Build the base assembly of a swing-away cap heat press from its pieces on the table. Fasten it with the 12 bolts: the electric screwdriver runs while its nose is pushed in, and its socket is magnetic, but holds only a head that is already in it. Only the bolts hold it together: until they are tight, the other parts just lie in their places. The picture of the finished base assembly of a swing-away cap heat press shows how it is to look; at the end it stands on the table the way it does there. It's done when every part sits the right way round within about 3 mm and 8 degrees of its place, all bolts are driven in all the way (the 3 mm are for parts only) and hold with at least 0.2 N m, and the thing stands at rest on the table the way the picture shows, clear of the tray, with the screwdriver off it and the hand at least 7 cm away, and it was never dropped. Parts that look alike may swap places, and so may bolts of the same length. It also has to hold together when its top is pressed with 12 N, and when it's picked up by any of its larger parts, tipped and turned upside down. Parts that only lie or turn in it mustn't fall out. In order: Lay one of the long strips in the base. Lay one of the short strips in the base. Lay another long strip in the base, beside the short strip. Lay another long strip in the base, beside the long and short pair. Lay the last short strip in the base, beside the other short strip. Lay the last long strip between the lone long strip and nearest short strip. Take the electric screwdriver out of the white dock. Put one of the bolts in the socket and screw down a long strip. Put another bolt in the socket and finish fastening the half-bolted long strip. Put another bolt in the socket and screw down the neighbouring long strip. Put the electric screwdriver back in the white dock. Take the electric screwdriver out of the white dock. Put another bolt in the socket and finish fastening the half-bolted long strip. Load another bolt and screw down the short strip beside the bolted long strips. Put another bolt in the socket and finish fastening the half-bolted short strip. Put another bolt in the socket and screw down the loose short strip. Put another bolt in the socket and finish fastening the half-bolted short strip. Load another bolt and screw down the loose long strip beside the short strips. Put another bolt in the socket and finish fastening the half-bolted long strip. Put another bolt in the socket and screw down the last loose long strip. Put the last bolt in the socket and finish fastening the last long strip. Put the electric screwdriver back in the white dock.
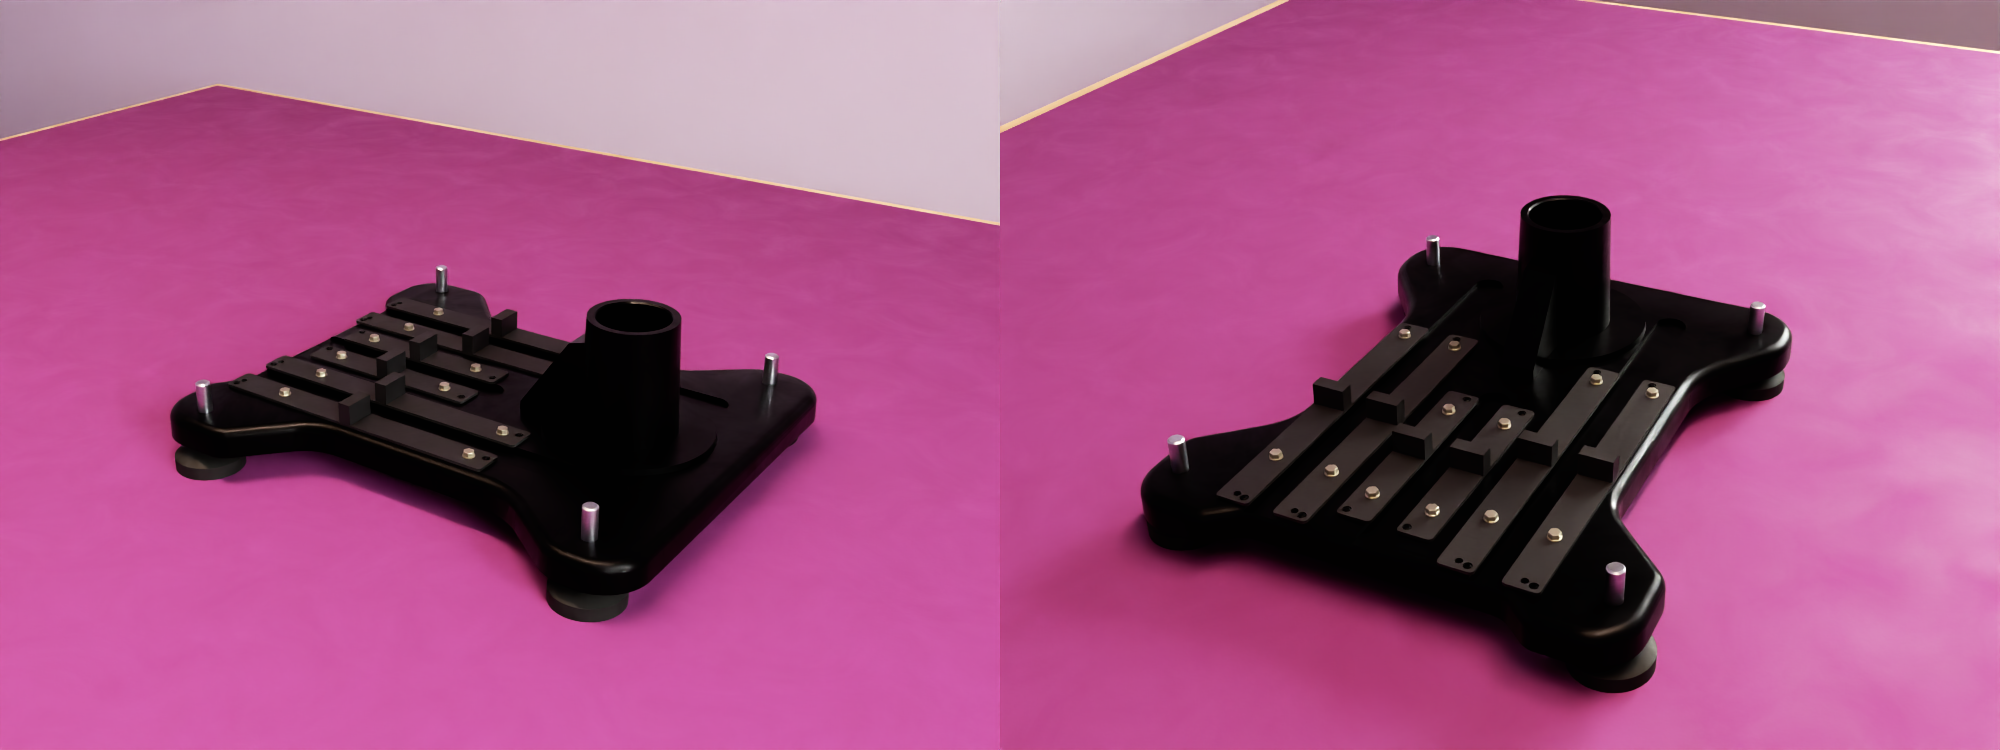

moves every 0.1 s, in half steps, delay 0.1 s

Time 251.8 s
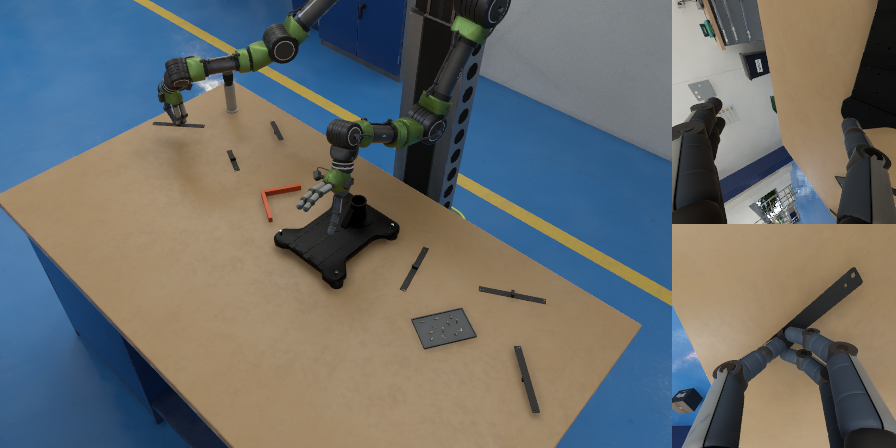C545 R364817685500600500576500435000t500493645i512510646m488502644e459750704 L494785535455547424548584524126t500575645i512426647m488426647e573772626

R504486501
R504484501
R504484501
R502484500
hold
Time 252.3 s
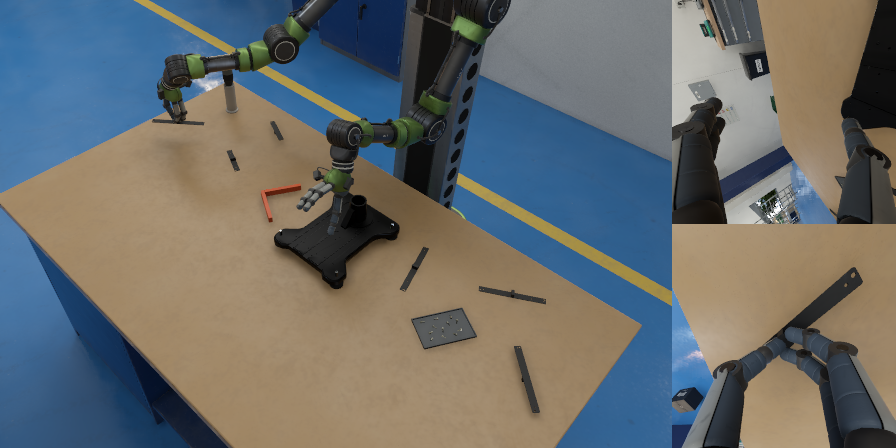C545 R364814685500600500576500435000t500493645i512510646m488502644e459751704 L494785535455547424548584524126t500575645i512426647m488426647e573772626

hold
R504496501t500508496
hold
hold
hold
Ri500487494
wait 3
B503504500
B509510500
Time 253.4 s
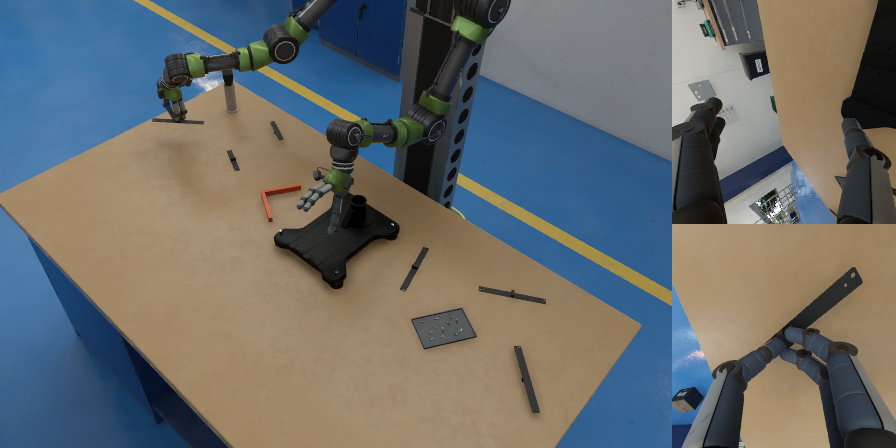C545 R364814685500600499576500435000t500493645i512509646m488502644e459751704 L494785535455547424548584524126t500575645i512426647m488426647e573772626

B517518500
B523526500
B529533500
Rt500508497 B535539500
B539543500
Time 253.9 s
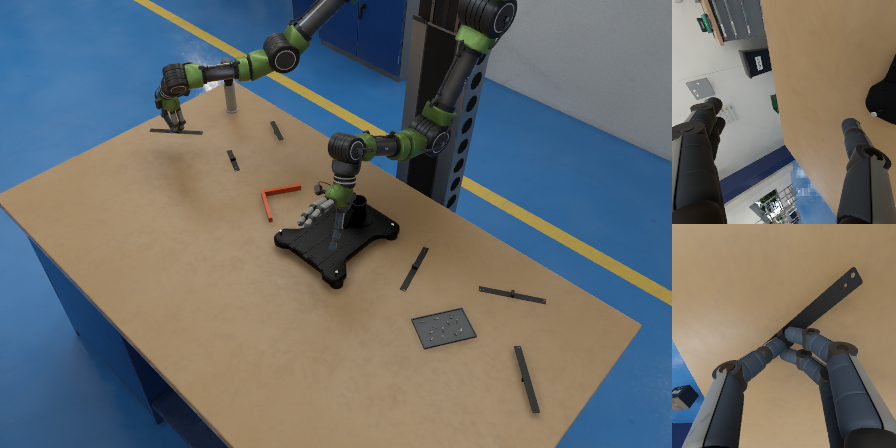C545 R366814667500600500576500435000t500493645i512509646m488501644e460751689 L495785517455547424548584524126t500575645i512426647m488426647e574772611

B541547499
B543549499
B544550500
B544549500
B543547500
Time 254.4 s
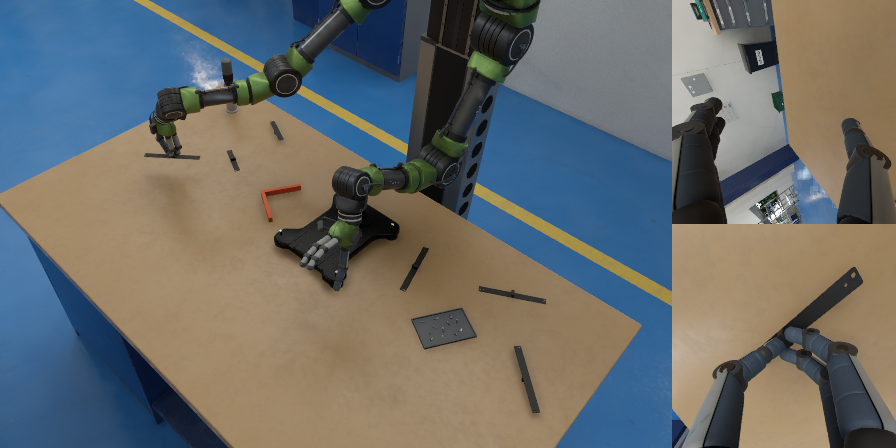C545 R369814633500600500576500435000t500493645i512509646m488501644e464751655 L498785482455547424548584524126t500575645i512426647m488426647e577772577

B540544500
B536540500
B531535500
B525529500
B519522500
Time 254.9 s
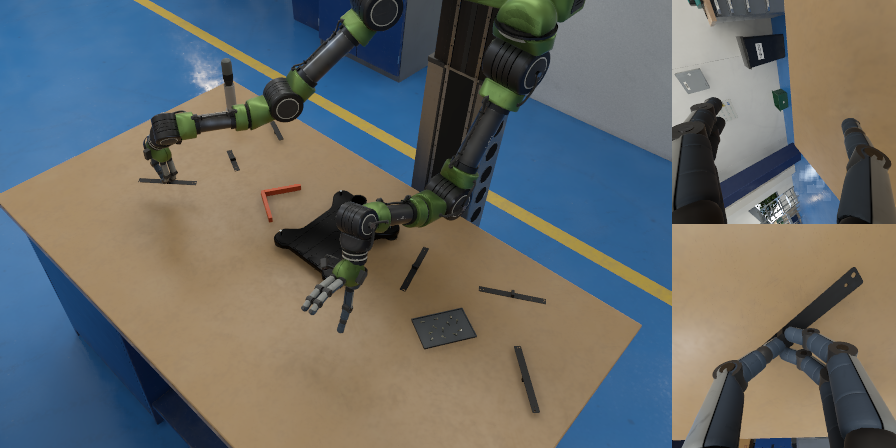C545 R372814603500600500576500435000t500493645i512509646m488501644e466751624 L501785452455547424548584524126t500575645i512426647m488426647e580772546

B512514500
hold
hold
Ri500486493
hold
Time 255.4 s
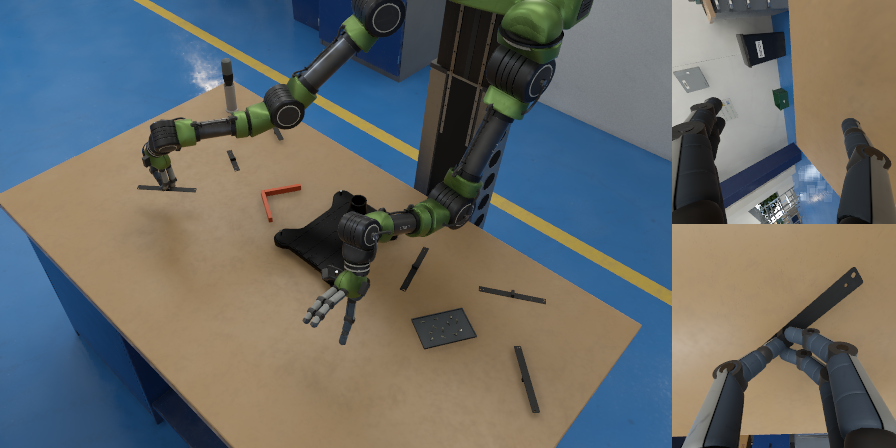C545 R372813597500600500576500435000t500493645i512509646m488501644e467751616 L502785446455547424548584523126t500575645i512426647m488426647e581772537

hold
Ri500487494
hold
hold
hold
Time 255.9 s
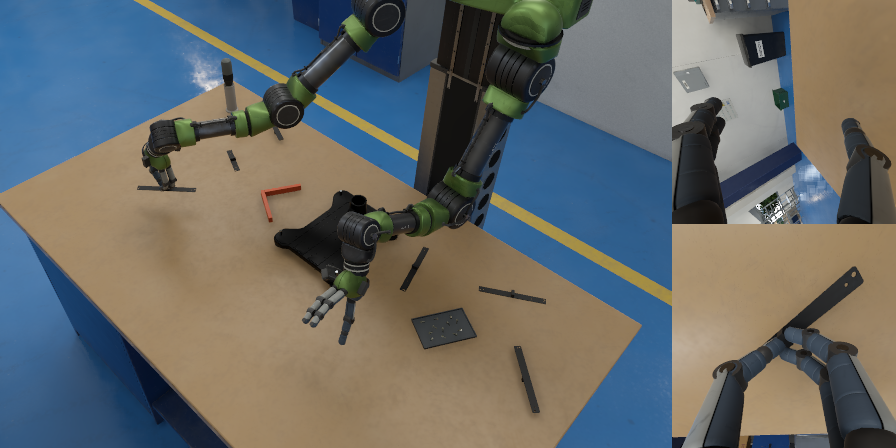C545 R372814597500600500576500435000t500493645i512509646m488501644e467751615 L501785446455547424548584524126t500575645i512426647m488426647e581772537

hold
hold
hold
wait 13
R506496499
R521496496500496502500
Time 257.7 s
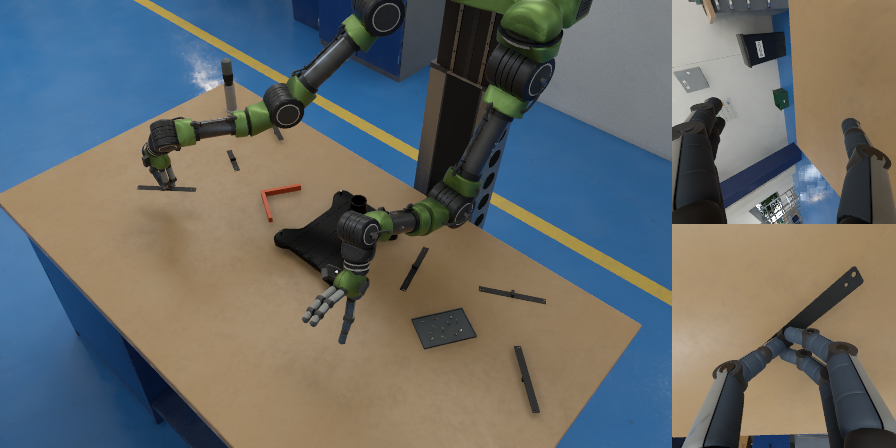C545 R372814597500600500576500435000t500493645i512509646m488501644e467751616 L501785446455547424548584523126t500575645i512426647m488426647e581772537

R543496490500490502500
R572496483500484502500
R594492477500480502500
R611492472500478502500
R618492470500476502500
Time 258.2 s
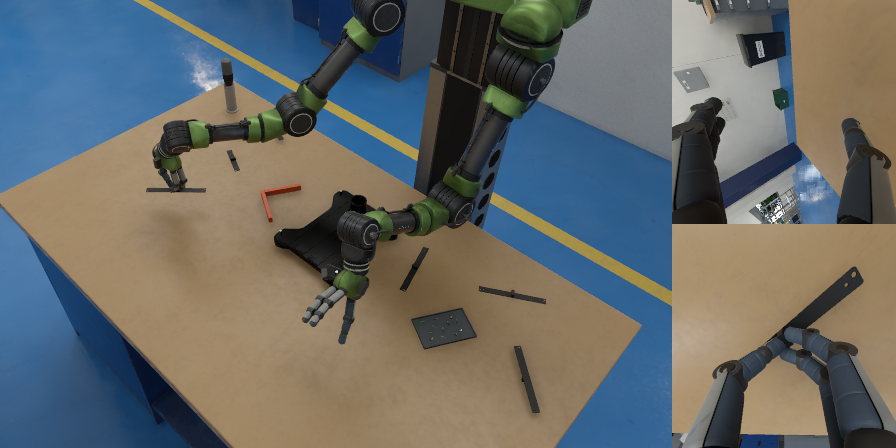C545 R382813594498600499581501441000t500493645i512509646m488501644e478761617 L501785446455547424549584523126t500575645i512426647m488426647e581772537

R620494468500474502500
R621494466500472500500
R619492464500472498500
R619492462500472498500
R621494464502474498500
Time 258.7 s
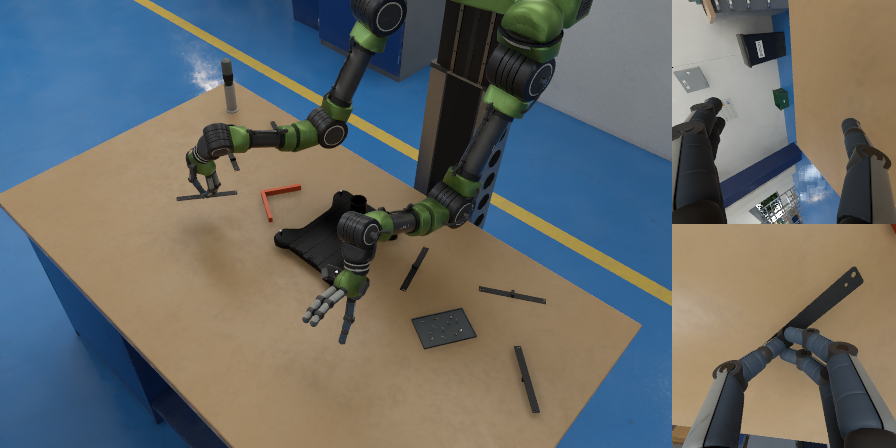C545 R408812587497600499591502459000t500493645i512509646m488501644e500774621 L502785446455547424548584523126t500575645i512426647m488426647e581772537

R622496468502474498500
R623496473502474498500
R623496473502474498500
R622496470502474498500
R620494468500474498500
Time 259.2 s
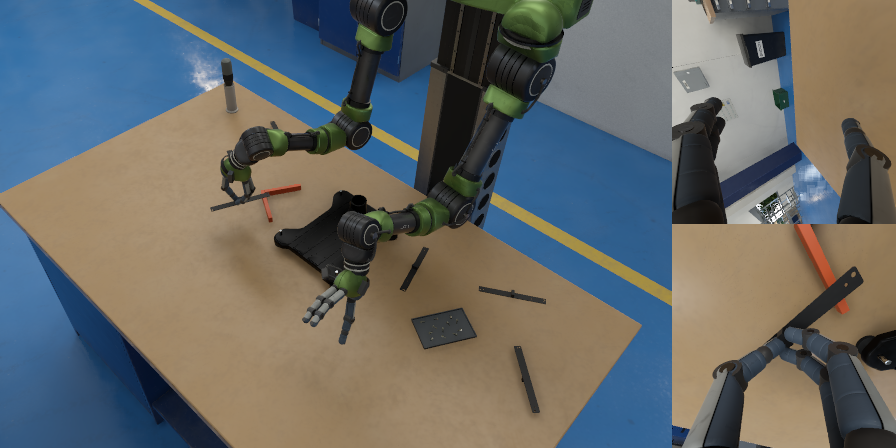C545 R435811579497600500597502478000t500493645i512509646m488501644e518780628 L502785446455547424548584523126t500575645i512426647m488426647e581772537

R619492464500474498500i500486494
R619492462500472498500
R618492459500472498500
R617492461499472496500
R613492464499474496500
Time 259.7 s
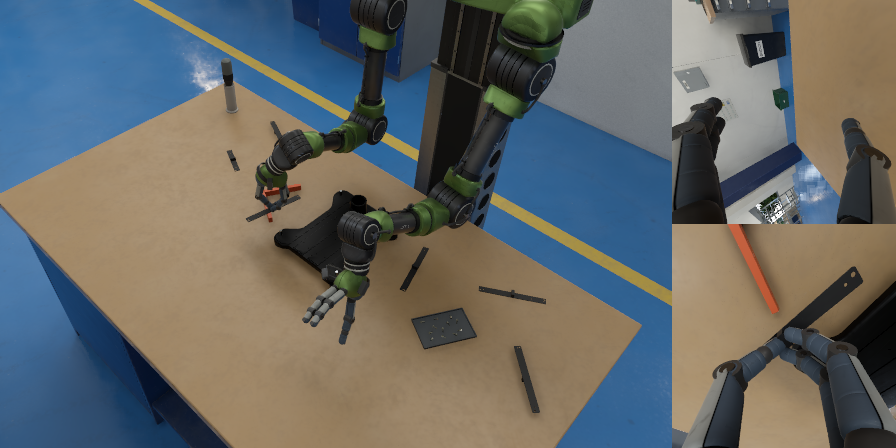C545 R459810572497600501600503496000t500493645i512509646m488501644e530781636 L502785446455547424548584524126t500575645i512426647m488426647e581772537

R603496471499474496500
R586502478501478496500
R566508484501484496500
R542516492500490498500
R523522496
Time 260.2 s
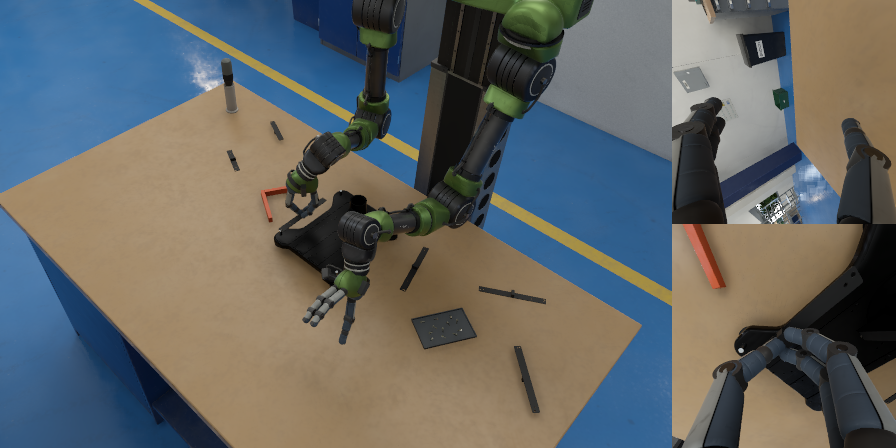C545 R483809565499600501599501517000t500493645i512509646m488501644e534781642 L502785446455547424548584524126t500575645i512426647m488426647e581772537

R510518500
R504508501498500498500
hold
hold
hold
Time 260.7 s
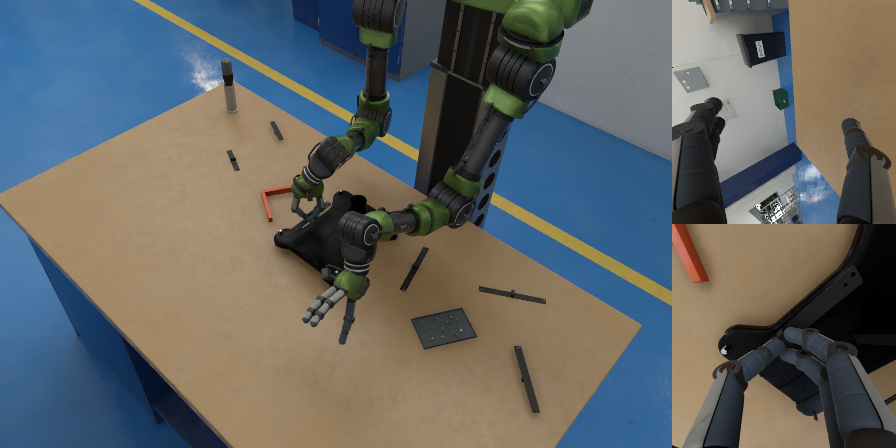C545 R485812564500600500598500519000t500493645i512509646m488501644e534781644 L502785446455547424548584524126t500575645i512426647m488426647e581772537

hold
hold
hold
hold
hold
hold
hold
hold
hold
hold
hold
hold
hold
hold
hold
hold
hold
hold
hold
hold
hold
hold
hold
hold
hold
hold
hold
hold
hold
hold
hold
hold
hold
hold
hold
hold
hold
hold
hold
hold
hold
hold
hold
hold
hold
hold
hold
hold
hold
hold
hold
hold
hold
hold
hold
hold
hold
hold
hold
hold
hold
hold
hold
hold
hold
hold
hold
hold
hold
hold
hold
hold
Ri500486493
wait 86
R502500500
R502504498500500502500
R501508496501502504500
R501510494501504504500
R501510494501504504500
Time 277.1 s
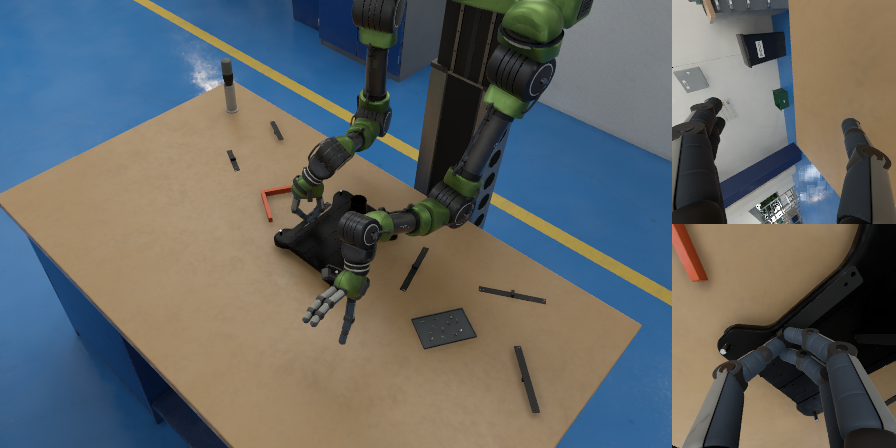C545 R485813564500600500598500518000t500493645i512508646m488501644e534781644 L502785446455547424548584524126t500575645i512426647m488426647e581772537

R503510494500504502500
R503510496500504502500
R502512498
R502512500
R502512500
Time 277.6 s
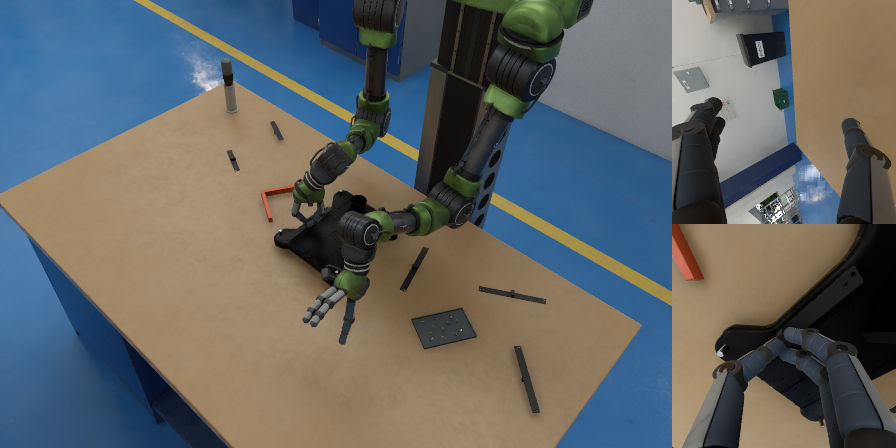C545 R486816563498600501599502515000t500493645i512508646m488501644e534781643 L502785446455547424548584524126t500575645i512426647m488426647e581772537

R500510500
R500510500
R502508502
R502506502
R502504502
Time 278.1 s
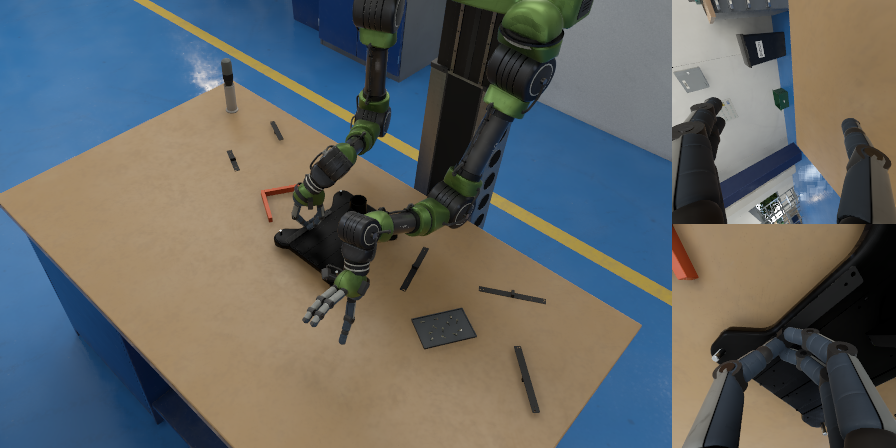C545 R485819563498600501599502515000t500493645i512508646m488501644e534781644 L502785446455547424548584524126t500575645i512426647m488426647e581772537

R500504500
R500504500
hold
R502504502
hold
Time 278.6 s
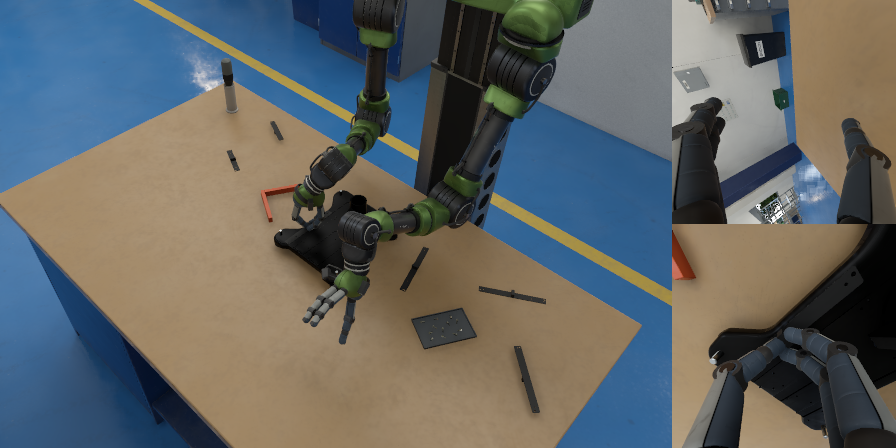C545 R486819563498600501599502515000t500493645i512509646m488501644e534781644 L502785446455547424548584523126t500575645i512426647m488426647e581772537

R502504502
R502498500
hold
R500498500m500497499
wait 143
Rt500506497i500488494m500498499
Rt500503499i500494498m500499500
Rt500499500i500501500m500501500
Rt500498500i500502500m500502500
Rt500497500i500503500m500503500
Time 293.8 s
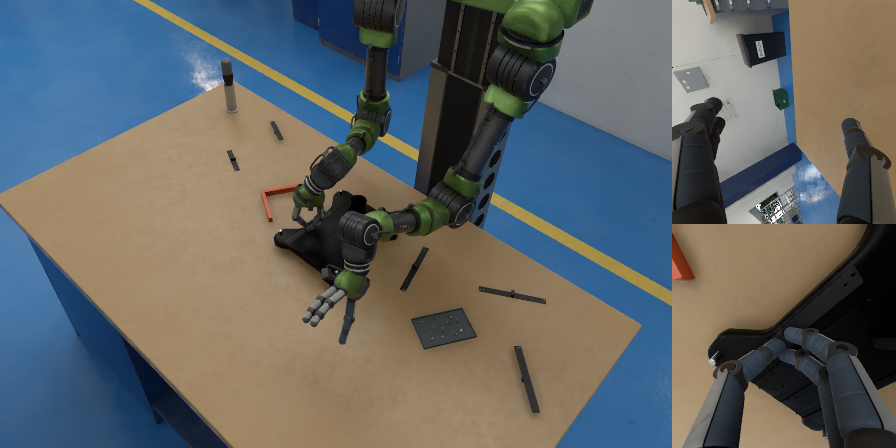C545 R486820563498600501599502515000t500493645i512509646m488500644e534781644 L502785446455547424548584523126t500575645i512426647m488426647e581772537

Rt500496500i500503500m500504500
Rt500491500i500508500m500512501
Ri500510500m500513502
Rt500493501i500507501m500512503
Ri500501500
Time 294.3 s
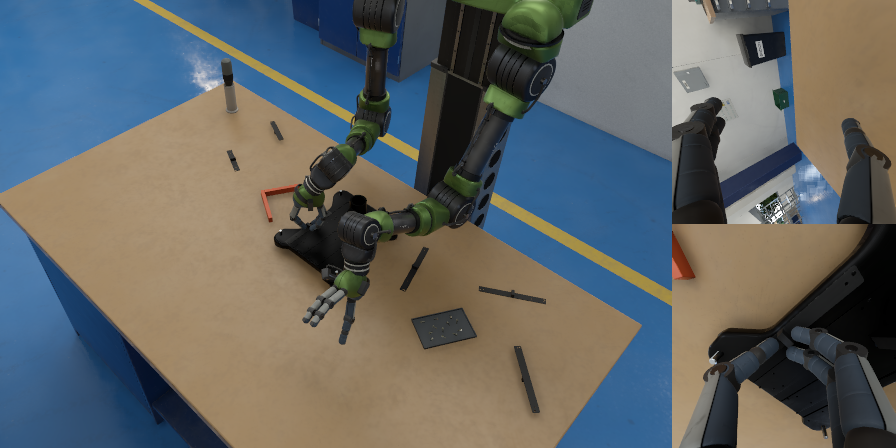C545 R485820562498600501599502515010t500485645i512516646m488509644e534781644 L502785446455547424548584524126t500575645i512426647m488426647e581772537

Rm500504501
Ri500497501
hold
Rt500499500i500499501
hold
hold
hold
hold
Ri500500499
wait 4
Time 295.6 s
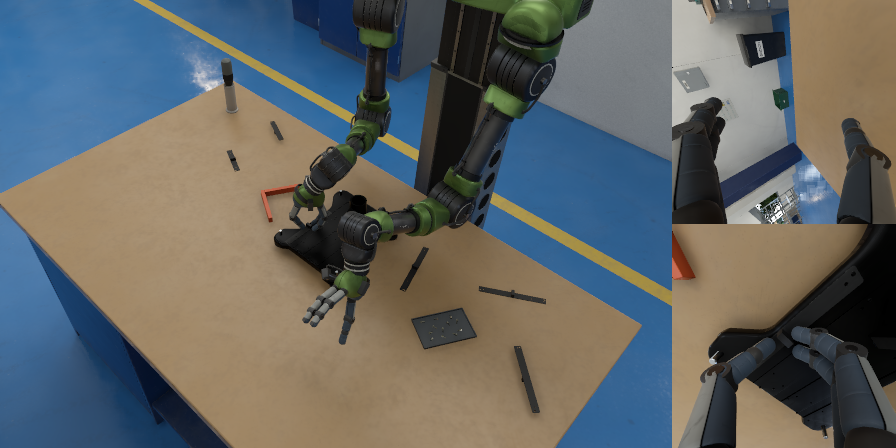C545 R485820563498600501599502515018t500482646i512517646m488517646e534781644 L502785446455547424548584524126t500575645i512426647m488426647e581772537

Ri500500501
hold
hold
hold
hold
hold
hold
hold
Ri500501500
hold
hold
hold
hold
hold
hold
hold
hold
hold
hold
hold
hold
hold
hold
Ri500501501
hold
hold
hold
hold
hold
hold
hold
hold
hold
hold
hold
hold
hold
Ri500502500
hold
hold
hold
hold
hold
hold
hold
Ri500501501
hold
hold
hold
hold
hold
hold
hold
hold
hold
hold
hold
hold
hold
hold
hold
hold
hold
hold
hold
hold
hold
hold
hold
hold
hold
hold
hold
hold
Ri500501500
hold
hold
hold
hold
hold
hold
hold
hold
hold
hold
hold
hold
Ri500500501
hold
hold
hold
hold
hold
Ri500501500
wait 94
R502498502
R502492502e500492498 L502490502
R502480502e500480498 L502478502e498480500
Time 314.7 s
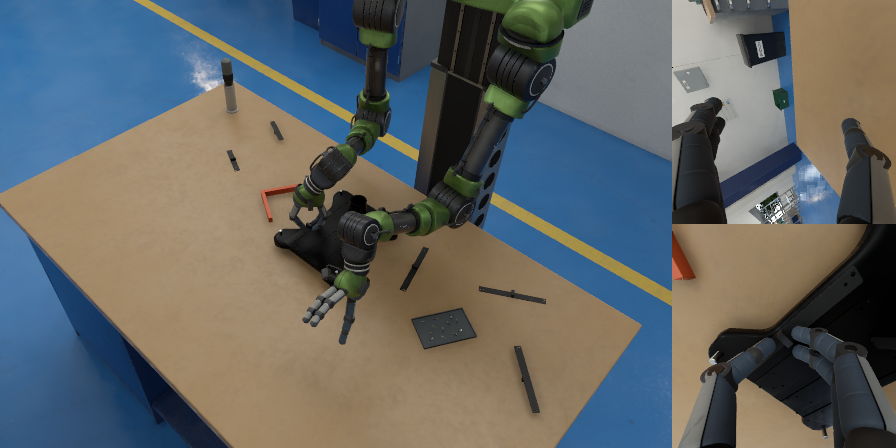C545 R486819563498600501599502515018t500482646i512517647m488517646e534781644 L502785446455547424548584524126t500575645i512426647m488426647e581772537

R502466500e498466498 L502464502e498464500
R502452500e498452498 L502452502e498452500
R502440500i500499500e498440498 L502440500e498438500
R500430502e498430498 L502430500e498428500
R500422502e500420498 L502422500e500418500
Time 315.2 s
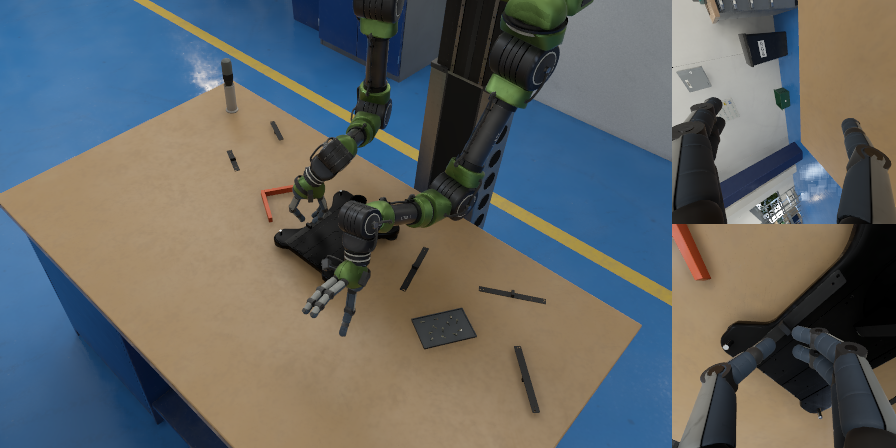C545 R486810563498600501599502515018t500482646i512517647m488517646e534774644 L502775446455547424548584524126t500575645i512426647m488426647e581764537

R500418502e500408498 L500416502e500408500
R502414500e500398500 L500412502e504398503
R502412500e500386500 L502412502e505390505
R502414500e502378502 L502416502e509384508
R500420500502500500500e501372504 L502420502e512380510
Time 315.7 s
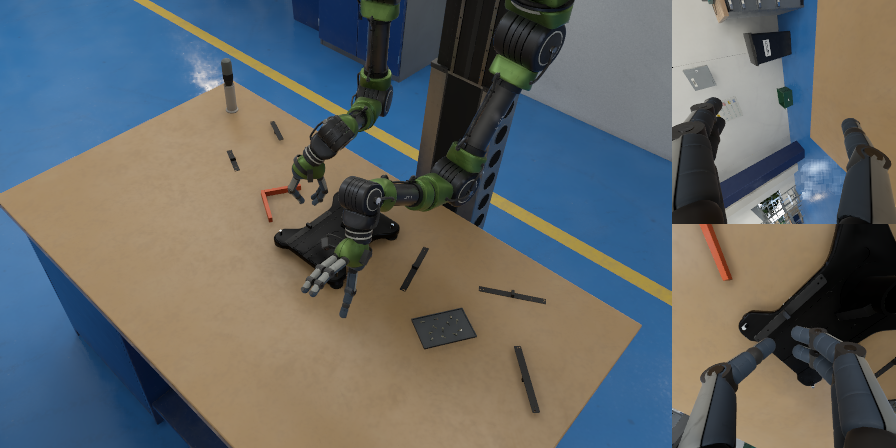C545 R486792563497600500599503515018t500482646i512516647m488517646e534761643 L502757446455547424549584524126t500575645i512426647m488426647e579751535

R500428500e503368507 L502426500e514378511
R500436500e502370509 L502436500e516382513
R502448500e504376511 L502448500e517388516
R502460500e504388511 L502462502e519400516
R502476500e504404511 L504476503e519418516
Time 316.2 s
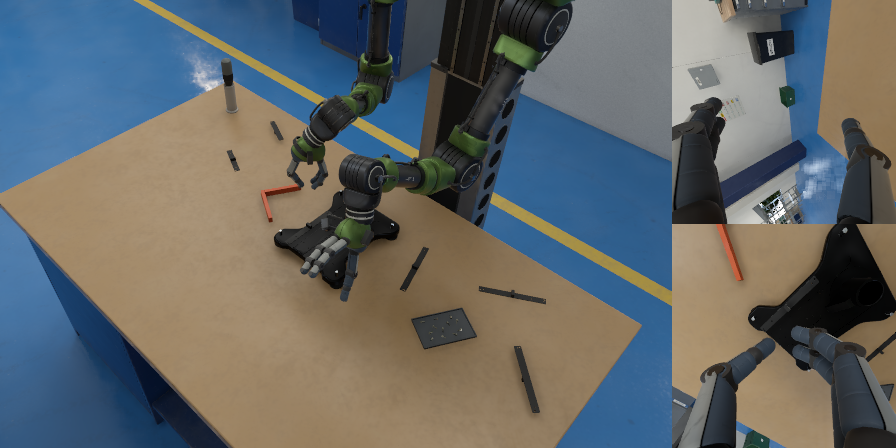C545 R486777563497600501599503515018t500482646i512516647m488517646e534749642 L501742446455547424549584524126t500575645i512426647m488426647e578737535

Re504424509 Le516436513
Re503444507 Le512452510
Re501460504 L502500502e509466508
Re501462504 Le507466507
hold
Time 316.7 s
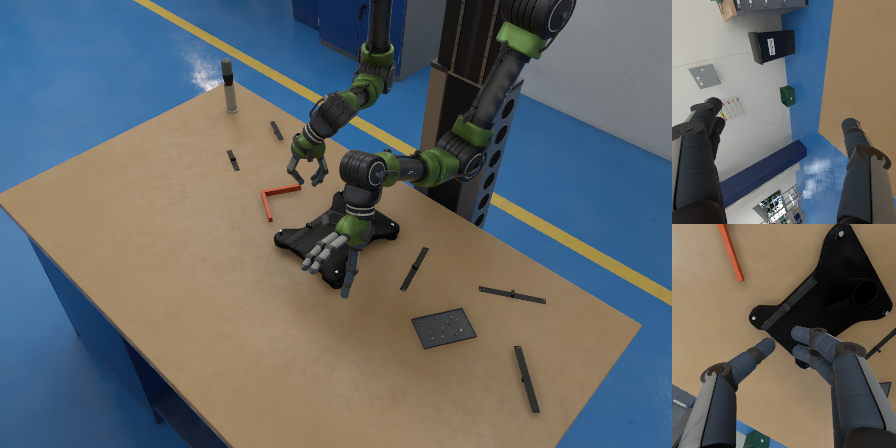C545 R486775563497600501599503515018t500482646i512516647m488517646e534741643 L502741446455547424548584524126t500575645i512426647m488426647e580731536

R502500502
hold
hold
hold
hold
hold
